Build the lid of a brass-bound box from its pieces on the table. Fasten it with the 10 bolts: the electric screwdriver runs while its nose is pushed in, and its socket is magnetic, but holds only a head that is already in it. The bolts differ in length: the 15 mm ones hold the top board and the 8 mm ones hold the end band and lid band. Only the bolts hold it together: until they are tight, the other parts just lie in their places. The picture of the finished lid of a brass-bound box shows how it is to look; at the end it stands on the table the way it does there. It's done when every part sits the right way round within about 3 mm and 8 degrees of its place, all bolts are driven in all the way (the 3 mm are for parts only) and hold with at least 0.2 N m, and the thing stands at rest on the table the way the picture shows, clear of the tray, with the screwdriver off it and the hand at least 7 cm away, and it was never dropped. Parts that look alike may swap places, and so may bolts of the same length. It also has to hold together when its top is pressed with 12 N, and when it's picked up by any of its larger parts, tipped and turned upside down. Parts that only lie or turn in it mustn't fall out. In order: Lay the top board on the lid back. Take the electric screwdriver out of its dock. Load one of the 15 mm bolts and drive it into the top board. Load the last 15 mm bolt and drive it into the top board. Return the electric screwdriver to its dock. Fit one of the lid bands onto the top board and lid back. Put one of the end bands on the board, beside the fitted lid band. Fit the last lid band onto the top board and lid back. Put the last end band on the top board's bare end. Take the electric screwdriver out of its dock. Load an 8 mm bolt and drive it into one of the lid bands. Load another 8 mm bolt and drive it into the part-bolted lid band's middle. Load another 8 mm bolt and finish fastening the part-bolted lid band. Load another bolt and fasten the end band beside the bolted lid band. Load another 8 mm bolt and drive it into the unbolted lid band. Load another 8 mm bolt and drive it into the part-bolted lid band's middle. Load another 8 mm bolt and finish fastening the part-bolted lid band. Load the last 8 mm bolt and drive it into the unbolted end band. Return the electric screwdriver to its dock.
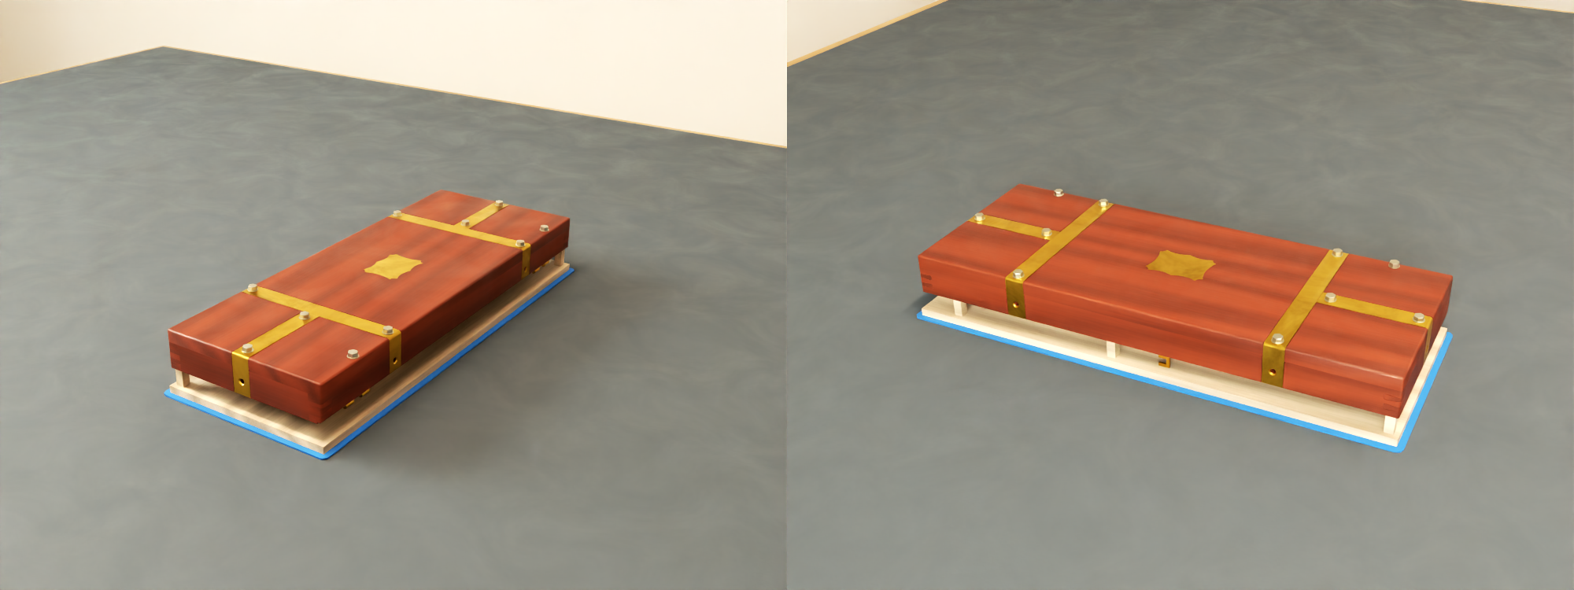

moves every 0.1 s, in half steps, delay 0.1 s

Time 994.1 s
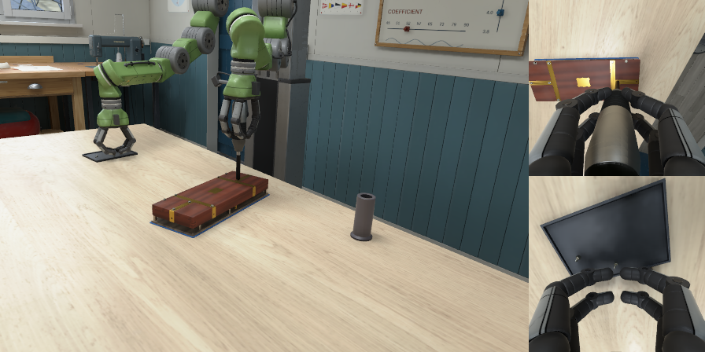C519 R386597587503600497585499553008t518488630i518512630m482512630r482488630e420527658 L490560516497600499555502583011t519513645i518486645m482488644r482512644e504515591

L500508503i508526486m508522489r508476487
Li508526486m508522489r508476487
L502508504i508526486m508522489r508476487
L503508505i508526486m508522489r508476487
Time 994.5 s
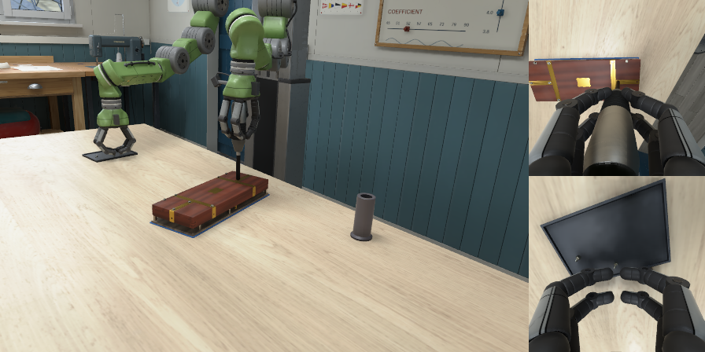C519 R386597587503600497585499553008t518488630i518512630m482512630r482488630e420527657 L490560516498600499555502584011t519513645i518486645m482488644r482512644e504515590

Li508526486m508522489r508476487
Li508526486m508522489r508476487
L500508506i508526487m508522489r508476487
Li508526487m508522489r508476487
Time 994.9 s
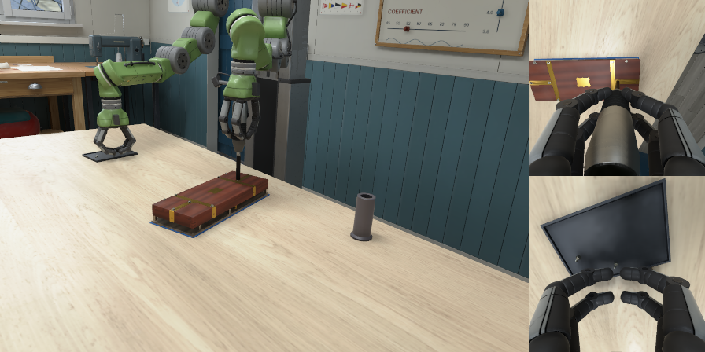C519 R386597587503600497585499553008t518488630i518512630m482512630r482488630e420527657 L490561516497600499555502584011t519513645i518486645m482488644r482512644e504515590

Li508526486m508522489r508476487
Li508526486m508522489r508476487
Li508526486m508522489r508476487
L500508503i508526486m508522489r508476487
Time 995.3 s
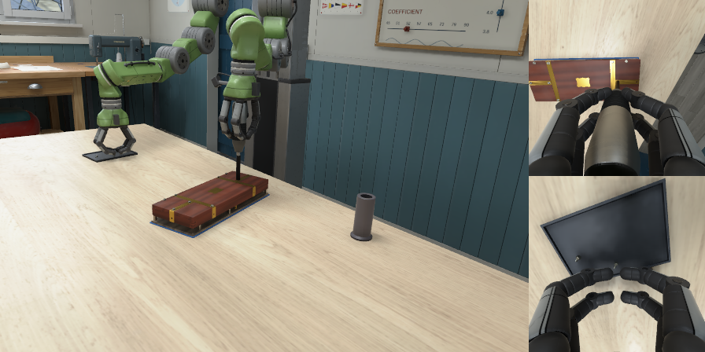C519 R386597587503600497585499553008t518488630i518512630m482512630r482488630e420527657 L490561516497600499555502584011t519513645i518486645m482488644r482512644e504515590

Li508526487m508522489r508476487
L500508506i508526487m508522489r508476487
Li508526486m508522489r508476487
L500508506i508526486m508522489r508476487
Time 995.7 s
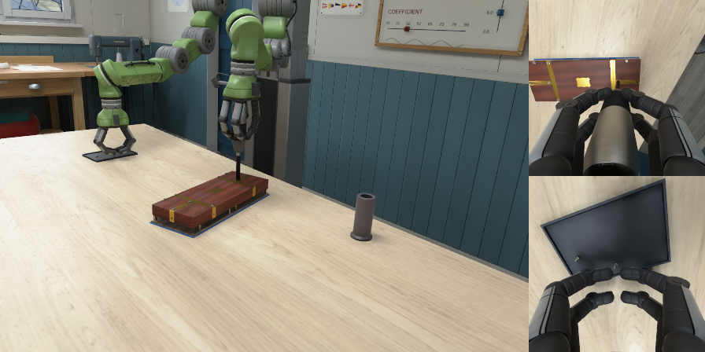C519 R386597587503600497585499553008t518488630i518512630m482512630r482488630e420527657 L490561516497600499555502584011t519513645i518486645m482488644r482512644e504515590

Li508526486m508522489r508476487
Li508526486m508522489r508476487
Li508526486m508522489r508476487
L502508504i508526486m508522489r508476487
